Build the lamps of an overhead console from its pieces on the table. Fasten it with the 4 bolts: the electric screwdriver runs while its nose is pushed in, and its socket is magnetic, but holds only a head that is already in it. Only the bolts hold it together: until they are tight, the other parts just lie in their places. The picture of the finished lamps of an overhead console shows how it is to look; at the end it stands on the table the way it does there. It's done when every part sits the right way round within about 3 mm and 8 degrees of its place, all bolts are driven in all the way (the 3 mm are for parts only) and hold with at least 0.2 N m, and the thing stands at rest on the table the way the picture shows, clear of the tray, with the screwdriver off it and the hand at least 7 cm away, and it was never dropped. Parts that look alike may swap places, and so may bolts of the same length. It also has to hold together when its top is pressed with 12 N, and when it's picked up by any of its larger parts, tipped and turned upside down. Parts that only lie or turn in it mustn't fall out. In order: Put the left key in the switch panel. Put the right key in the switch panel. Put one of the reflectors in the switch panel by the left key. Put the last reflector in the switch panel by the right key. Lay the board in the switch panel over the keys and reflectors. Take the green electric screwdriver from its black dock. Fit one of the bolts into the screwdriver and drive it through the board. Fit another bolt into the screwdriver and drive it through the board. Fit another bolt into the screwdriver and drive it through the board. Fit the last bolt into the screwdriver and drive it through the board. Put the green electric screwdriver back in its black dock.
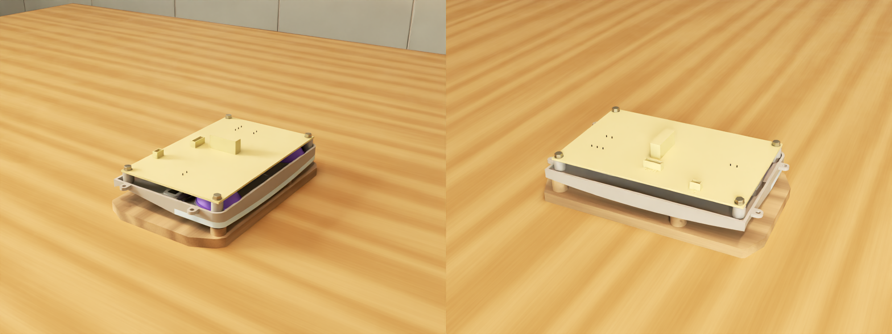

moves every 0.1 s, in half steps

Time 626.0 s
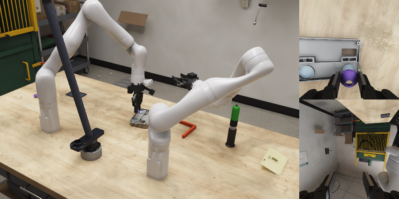C527 R537667642445500583417500445052e598606528 L484715631500598481471482406034e431581631

L487534491509506506500
L497524495504502502500
L498514497501500502500
L499508498
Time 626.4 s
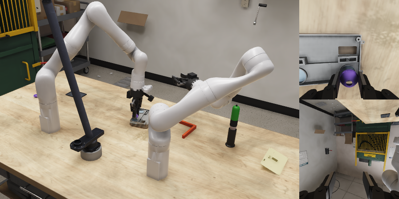C527 R537667642445500584416500445052e598606528 L481722630495599487468486406034e435583628

L502502499
hold
hold
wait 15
L498502501
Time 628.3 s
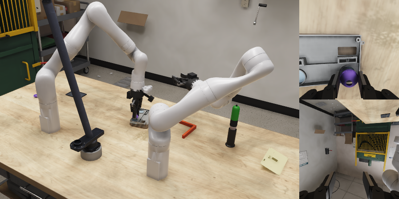C527 R537667642445500584416501445052e598606528 L482722630495599487468486406034e435583628

hold
L500504500498500501500e507504496
L502506499
L500508500
